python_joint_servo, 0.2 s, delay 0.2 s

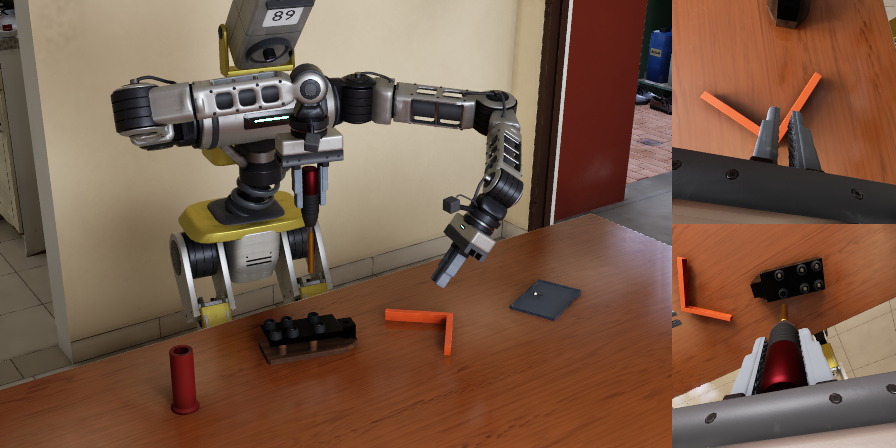R joints 112 21 -91 94 -68 96 80, 412 -43 289, 0 0 -100, -11 -99 0, 32. L joints 85 59 -98 92 -58 64 -80, 453 207 99, -6 -58 -81, -98 18 -5, 11. Torso joints 357. Base. Camera 1903 -668 916, -84 38 -39, 41 91 0
right.servo_j([1.963, 0.374, -1.580, 1.639, -1.195, 1.675, 1.392])
right.gripper.move(0.032)
left.servo_j([1.479, 1.024, -1.713, 1.598, -1.007, 1.123, -1.390])
left.gripper.move(0.011)
torso.move(0.357)
base.move(0.000, 0.000, 0.000)

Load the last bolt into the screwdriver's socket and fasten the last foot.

right.servo_j([1.964, 0.373, -1.579, 1.637, -1.193, 1.677, 1.391])
right.gripper.move(0.022)
left.servo_j([1.550, 1.140, -1.740, 1.590, -1.216, 1.273, -1.444])
